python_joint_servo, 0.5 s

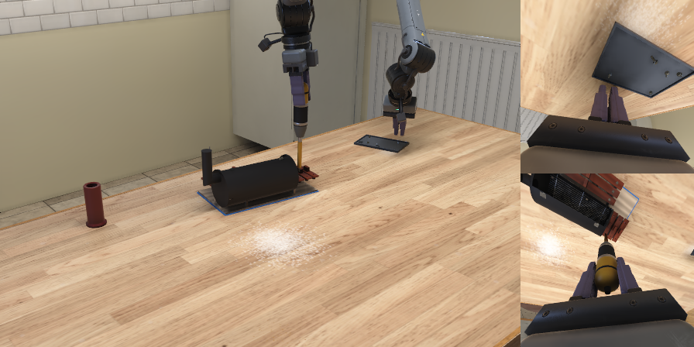R joints 69 44 -104 110 -61 -26 119, 389 -189 256, 10 6 -99, -50 86 0, 35. L joints 37 28 -87 59 -69 -40 -116, 306 316 45, -22 38 -90, -86 -52 -1, 8. Torso joints 664. Base. Camera 1435 -1183 647, -71 59 -38, 64 77 -1
right.servo_j([1.209, 0.776, -1.812, 1.915, -1.069, -0.461, 2.085])
right.gripper.move(0.035)
left.servo_j([0.646, 0.485, -1.525, 1.029, -1.204, -0.696, -2.021])
left.gripper.move(0.008)
torso.move(0.664)
base.move(0.000, 0.000, 0.000)

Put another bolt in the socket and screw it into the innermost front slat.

right.servo_j([1.212, 0.777, -1.811, 1.917, -1.072, -0.460, 2.086])
right.gripper.move(0.000)
left.servo_j([0.639, 0.449, -1.541, 0.960, -1.170, -0.687, -2.054])
left.gripper.move(0.009)
